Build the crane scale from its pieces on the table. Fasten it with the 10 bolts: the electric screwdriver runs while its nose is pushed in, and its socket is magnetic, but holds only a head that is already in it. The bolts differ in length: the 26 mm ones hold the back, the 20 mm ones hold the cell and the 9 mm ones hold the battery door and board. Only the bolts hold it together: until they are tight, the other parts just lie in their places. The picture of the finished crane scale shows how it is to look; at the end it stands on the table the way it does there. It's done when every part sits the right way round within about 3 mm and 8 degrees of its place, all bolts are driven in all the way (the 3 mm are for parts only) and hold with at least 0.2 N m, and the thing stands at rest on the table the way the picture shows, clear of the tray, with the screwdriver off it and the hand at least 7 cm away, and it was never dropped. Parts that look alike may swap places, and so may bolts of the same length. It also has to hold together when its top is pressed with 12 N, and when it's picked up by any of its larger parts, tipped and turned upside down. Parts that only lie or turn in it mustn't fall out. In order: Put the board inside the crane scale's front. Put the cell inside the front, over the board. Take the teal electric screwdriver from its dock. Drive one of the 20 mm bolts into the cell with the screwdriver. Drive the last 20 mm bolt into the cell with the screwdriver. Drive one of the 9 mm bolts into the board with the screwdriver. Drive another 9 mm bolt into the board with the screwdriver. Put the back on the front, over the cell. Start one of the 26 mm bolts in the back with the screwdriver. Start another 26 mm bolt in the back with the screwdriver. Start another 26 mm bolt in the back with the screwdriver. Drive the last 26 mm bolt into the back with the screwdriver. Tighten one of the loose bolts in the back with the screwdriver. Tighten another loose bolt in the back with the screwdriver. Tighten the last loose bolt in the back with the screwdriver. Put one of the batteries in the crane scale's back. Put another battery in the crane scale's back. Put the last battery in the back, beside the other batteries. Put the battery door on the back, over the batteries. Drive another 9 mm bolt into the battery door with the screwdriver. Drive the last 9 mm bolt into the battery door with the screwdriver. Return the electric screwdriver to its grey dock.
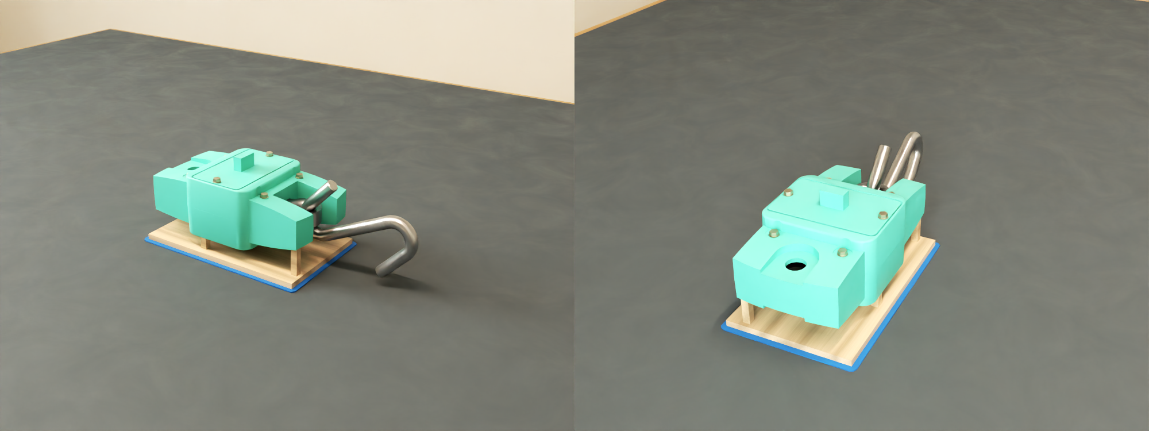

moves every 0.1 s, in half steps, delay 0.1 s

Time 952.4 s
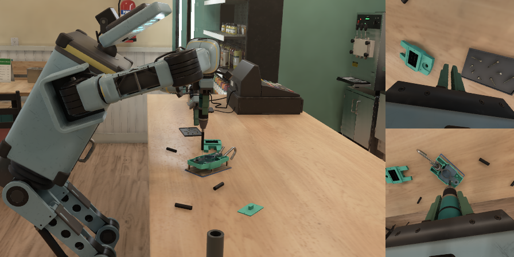C515 R514586634500600504509504400037e495536558 L509628750503594466489534593008e431584774

R502504494 L487520551523574480500
L488520553523576484500
L488522553523576486500
L488522553521576491500
L488520553522572493500e490486505
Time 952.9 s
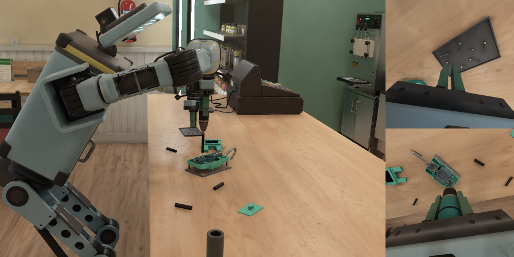C515 R514587632500600501509501400037e495536557 L505634766501599488565509576008e427582776

L491514547518562497500
L494510536514550499500
R500500498498500500500 L495510522510536499500
L495504514506520500500
L496500506502508500500
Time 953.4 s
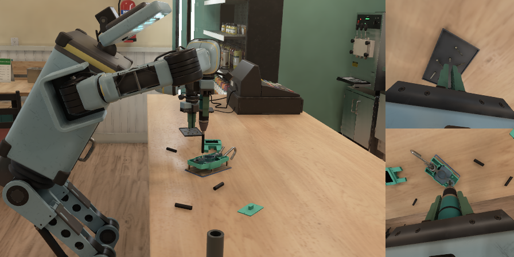C515 R514587632500600500509500400037e495535558 L503637775500600499590500543008e426580776

hold
hold
hold
hold
hold
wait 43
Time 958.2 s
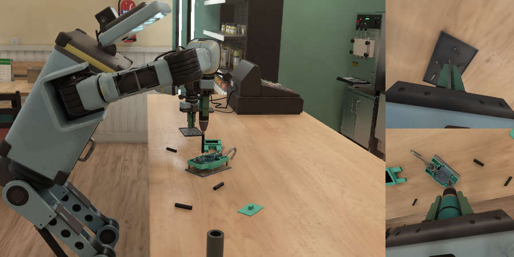C515 R514587632500600500509500400037e495535558 L503637775500600500590500543008e426580776

hold
hold
hold
hold
hold
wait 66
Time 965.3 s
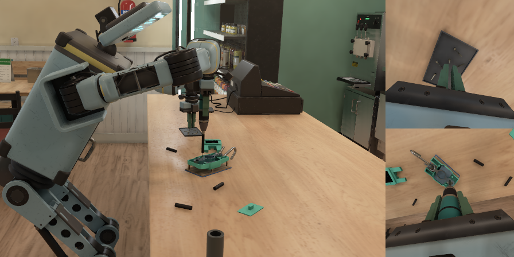C515 R514587632500600500509500400037e495535558 L503637775500600500590500543008e426580776

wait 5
R498498500
R498500500
R498502500
R500504500
R500506498
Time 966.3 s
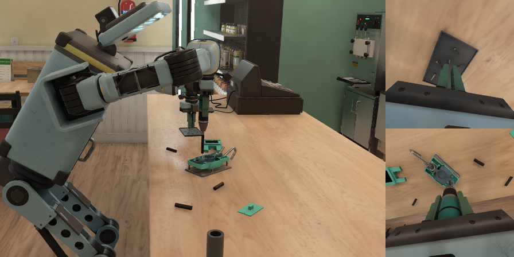C515 R514588632500600500509500400037e495536558 L503637775500600500590500543008e426580776

R500506498
hold
R500500500
R498500502
hold
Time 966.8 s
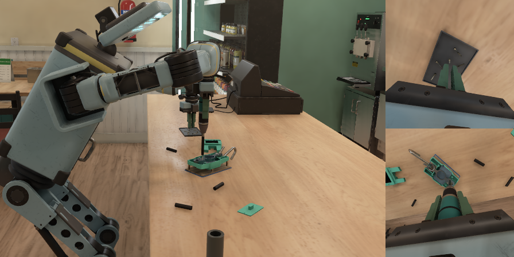C515 R514589632500600500509500400037e495536557 L503637775500600500590500543008e426580776

hold
hold
hold
hold
hold
hold
hold
hold
hold
hold
R500498500
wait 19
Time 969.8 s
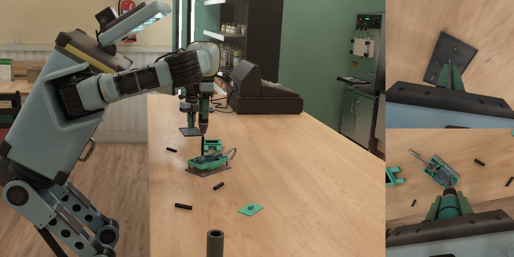C515 R514590632500600500509500400037e495537558 L503637775500600500590500543008e426580776

hold
hold
hold
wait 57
L500502500
R500502500 L498506498
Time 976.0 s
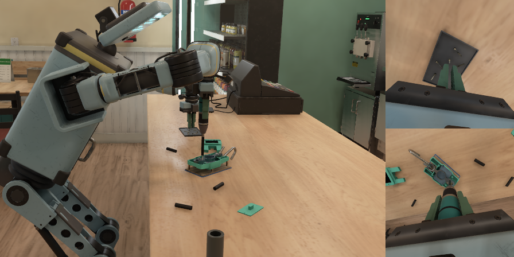C515 R514590632500600500509500400037e495537558 L503637775500600500590500543008e426580776

R500506500 L496510498500498500500
R500510500 L496514500502496500500
R502510500 L496516500
R502508500 L496516498500498500500
R500504500 L498514500
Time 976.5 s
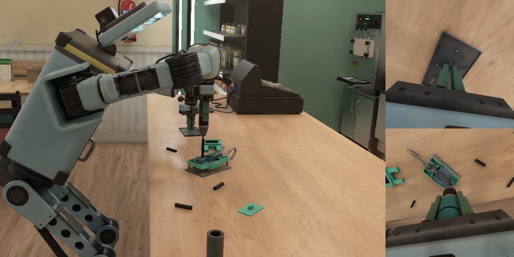C515 R514592632500600500509500400037e496538558 L502641775500600500590500544008e425580776

R498506502 L500510500
R498508502 L500506500
hold
R500506498
L500502500500500500497
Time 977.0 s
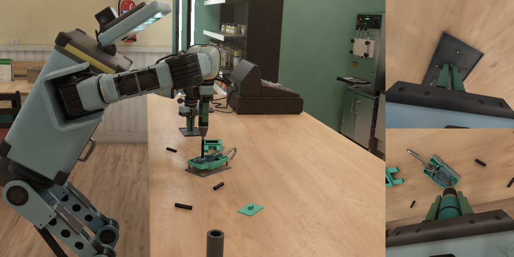C515 R514593632500600500509500400037e496538558 L502642775500600500589500545008e425581776

R500506500
L502502500500500500497
hold
hold
R500506500
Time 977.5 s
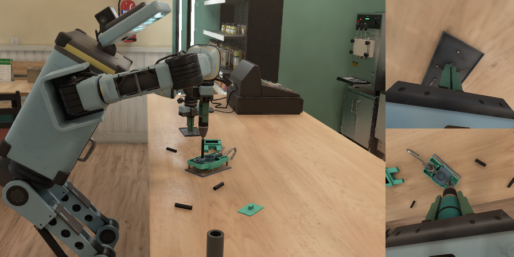C515 R514593632500600500509500400037e496538557 L502642775500600500589500545002e425581776

R500508500
hold
hold
hold
hold
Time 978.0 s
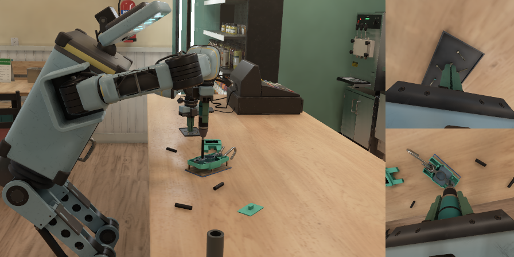C515 R514593632500600500509500400037e496539557 L502642775500600500589500545002e425581776

hold
R500506500
hold
hold
R500506500 L500498502
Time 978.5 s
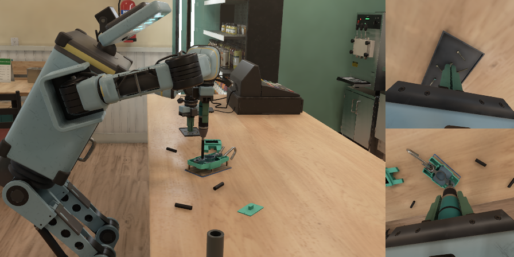C515 R514593632500600500509500400037e496539557 L502642775500600500589500545002e425581776

L500496502
L502490500
R500506498 L502488500
L500490500
L500494500
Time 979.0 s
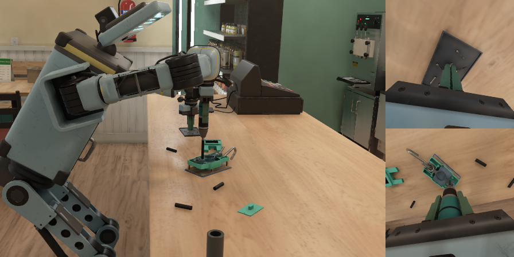C515 R514593632500600500509500400037e496539557 L502640775500600500589500545002e425580776

R500508500500500500500 L500496500
hold
hold
hold
hold
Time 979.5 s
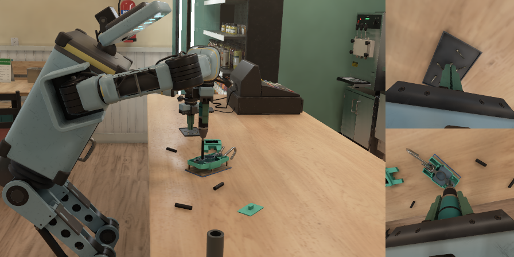C515 R514594632500600500509500400037e496539557 L502639775500600500589500545002e425580776

R500506500
hold
hold
R500506502
hold
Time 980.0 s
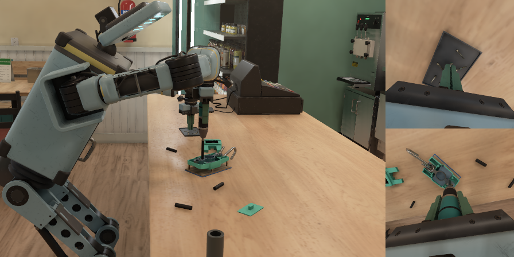C515 R514594632500600500509500400037e496539557 L502639775500600500589500545002e425580776

R500506500
hold
hold
R500506502
hold
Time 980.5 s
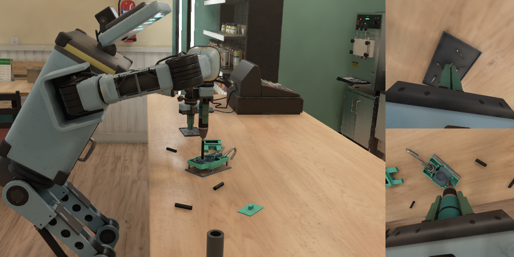C515 R514594632500600500509500400037e496539557 L502639775500600500589500545002e425580776

hold
R500506500
hold
hold
hold
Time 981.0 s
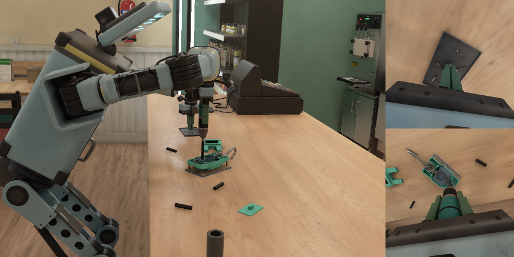C515 R514594632500600500509500400037e496539557 L502639775500600500589500545002e425580776

hold
hold
hold
R500504498
hold
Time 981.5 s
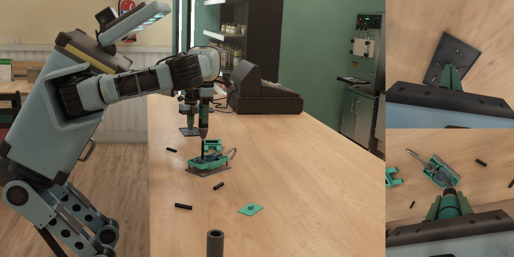C515 R514594632500600500509500400037e496539557 L502639775500600500589500545002e425580776

R500506500
hold
hold
hold
hold
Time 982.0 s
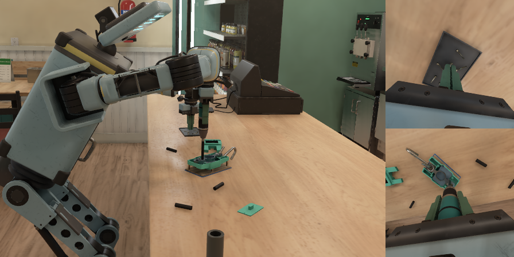C515 R514594632500600500509500400037e496539557 L502640775500600500589500545002e425580776

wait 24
R500502500 L502498500
R500498500 L502494502
R500494500 L500490502
R500488500 L500488500500498500500
R500474502 L501486490498486500500
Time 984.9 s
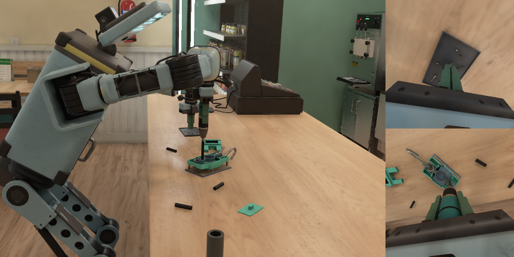C515 R514594632500600500509500400037e496539557 L502638775500600500589500545002e425580777

R498460506502500500500 L505484480494472500500
R500466524508500501500 L508486463488454501500
R505474548516500501500 L509488451484438501500
R509486576528500502500e506508524 L510488445482428505500
R510494596536500504500 L510486441480424507500e510504497
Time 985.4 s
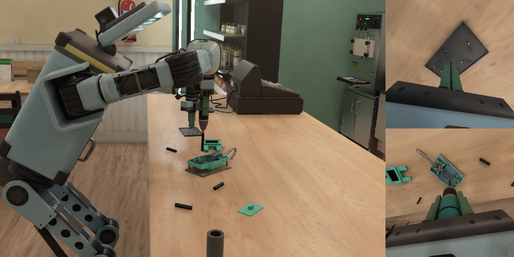C515 R514587638499600507509507401037e496537560 L504634768501600493569505572002e426581776

R509498608540500503500 L510484437481422511500
R508498616542500503500 L512482439481422513500
R512498617544500503500 L512484439479422515500
R516496613542500503500 L512484441479424517500
R512496595536500502500 L512486441479424521500
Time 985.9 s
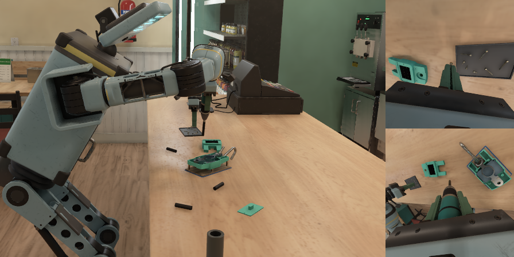C515 R517586667496590543508543410037e499546570 L507630751502597475501525597002e430583775

R509496578530500500500 L514486441480424523500
R506496554522500501500e501520520 L512484441478426528500e514506493
R502496532514502501500 L510482441478428530500
R501496514508502501500 L510482443478428532500
R498498504 L512484441478430534500
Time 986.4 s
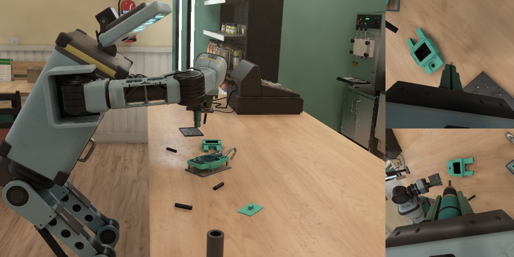C515 R520586686495577563507563423037e500554578 L511626735503591458433533566002e434586772

L514486443478432536500
L514486445478434538500
L511488449482444535500
L509490457486456529500
L506492472489468519500
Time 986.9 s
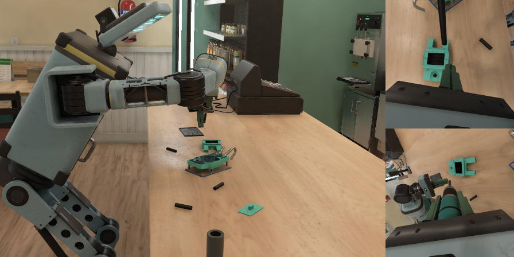C515 R519586687495577564507564424037e500555578 L514622720504583444401511508002e438589769

L503494484493480513500
hold
L500500498
hold
hold
hold
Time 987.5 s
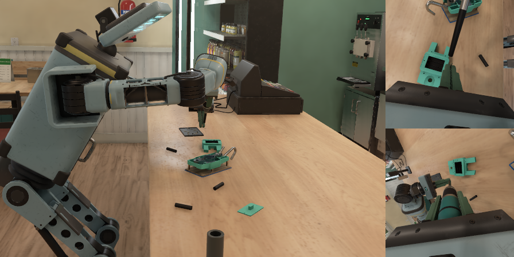C515 R519586686495577564507564424037e500555578 L515621715505580440400500491002e439590769

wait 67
R500498500
R498500502
R496504506
R493508509
R493510509
R495508508
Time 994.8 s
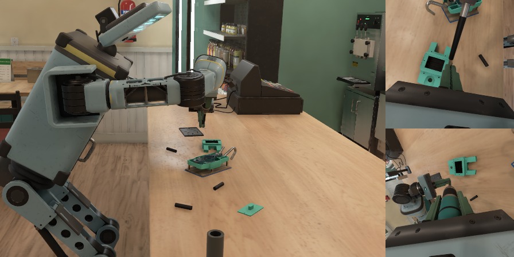C515 R518588688495577564506564424037e500555579 L515621715505580440400500491002e439590769

R496504506 L500498500
hold
R500498500
R500498500
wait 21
R498496496
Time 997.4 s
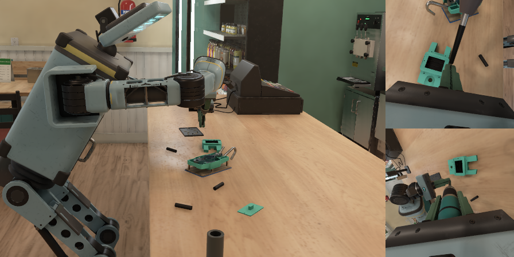C515 R518589689495577564507564424037e500556580 L515621715505580440400500491002e439590769

hold
hold
R500500500
R500502502
hold
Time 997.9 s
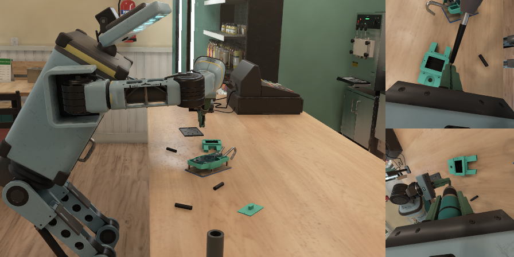C515 R518589689495577564506564424037e500556580 L515621715505580440400500491002e439590769

hold
R500498500
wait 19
R500500500
R498502502
R498506504
R498508506
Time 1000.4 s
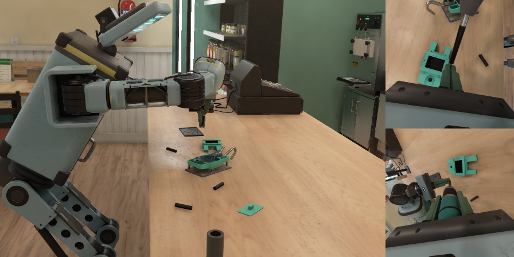C515 R518590689495577564506564424037e500556580 L515621716505580440400500491002e439590769

R501508508
hold
R498506506
R496506506502500498500
hold
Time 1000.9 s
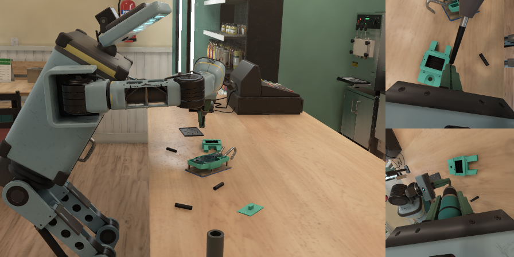C515 R518590690494577564507564424037e500557581 L515621716505581441400500491001e439590769

R498504504
hold
R498502504
R498496500
R498492494
hold
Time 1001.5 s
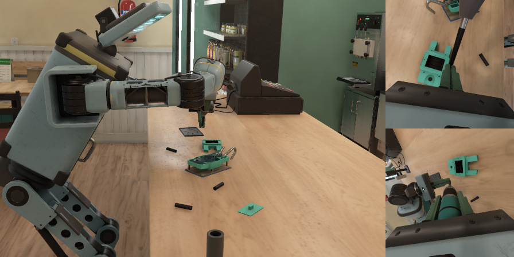C515 R518590690495577564507564424037e500557581 L515621716505580441400500491002e439590769

hold
R500498500
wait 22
R498500502
R498502504
R498504506
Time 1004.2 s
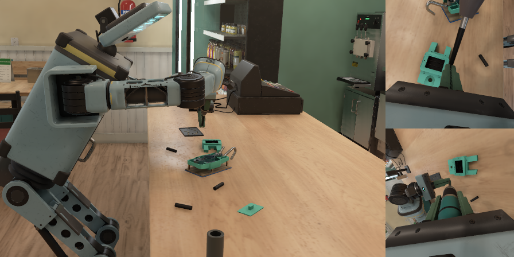C515 R517590690495576564507565424037e500556581 L515621716505580440400500491002e439590769

R499506508
R498506506
R498506504
R496506504
R496506506
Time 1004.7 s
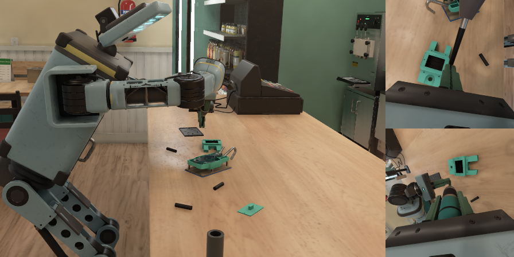C515 R517591690495576564507564424037e500557581 L515621716505580441400500491002e439590769

R498506506
hold
R500504506
R500500502
R500494494
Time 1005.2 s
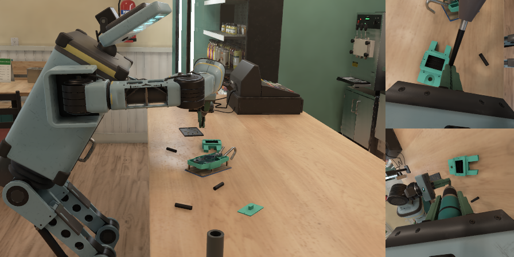C515 R517591691495576564507564424037e500557582 L515621716505581441400500491001e439590769

R499494492
hold
R500498498
hold
hold
R500498498498500500500
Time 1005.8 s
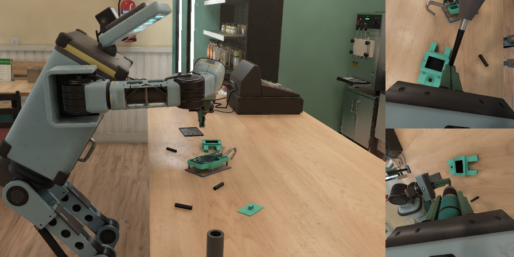C515 R517590690495576565507565424037e500557581 L515621715505580440400500491001e439590769

hold
hold
hold
hold
hold
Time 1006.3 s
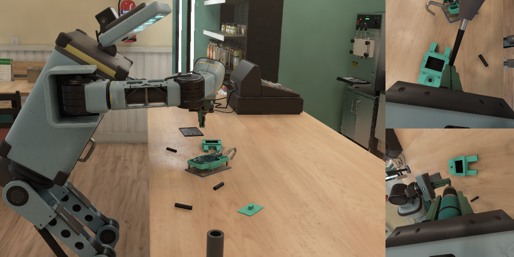C515 R518590690495576564507565424037e500557581 L515621715505580440400500491001e439590769

hold
hold
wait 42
L500502500500500500514
L500502500500500500508
hold
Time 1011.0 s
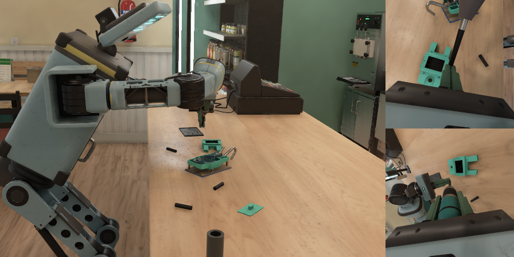C515 R518590690495576564507564424037e500557581 L515621715505580440400500491007e439590769

hold
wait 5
L500498500
L498494502
R500494496 L499490508
R500490494 L499484516
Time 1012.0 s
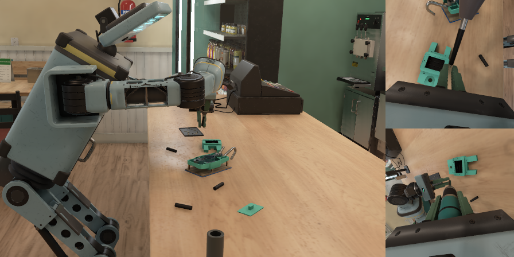C515 R518590690495577564507564424037e500557581 L515620716505580440400500491009e439590769

R501486490 L500480524502500500500
R501482488 L497486538508500499500
R501480484498500500500 L494502555516502499500
R501478480494500500500 L493522571524504500506
R504478476490500499500 L494538589530506500500
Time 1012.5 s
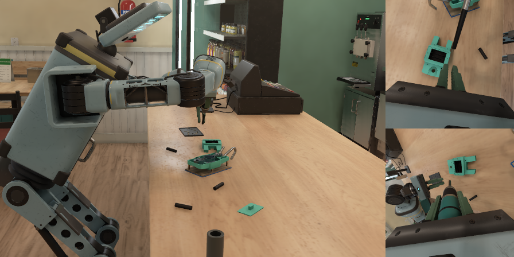C515 R518587687495577563507564423037e500555579 L514618725505583445400501492009e437587771

R510482463484500497500 L493546599536508500496
R514486445478500497500 L489546605538508499500e487482511
R519492423472500498500 L487544605538508501500
R522500404466500496500 L489542601536508502500
R523504392462500497500e492462468 L492538593534508502500
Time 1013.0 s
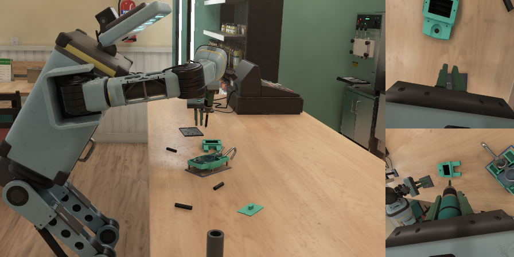C515 R521583671497589545508545411037e499546573 L511630754502597478400502500012e434583773

R527504388460500497500 L493532579530508502500e496494504
R525504394462500497500 L492522559524506502500
R520504410466500496500 L497510538516502499500
R515520429472500498500 L497514518508502501500
R513518453478500497500 L501502510
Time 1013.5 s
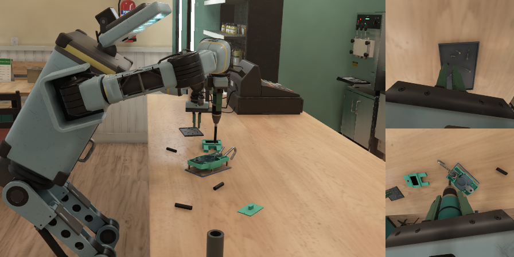C515 R528586644500599512509512401037e497538567 L510637771500600499400500506012e433582774

R508520471484500499500
R505518484490500499500
R501514490494500500500
R500510496
R500506500
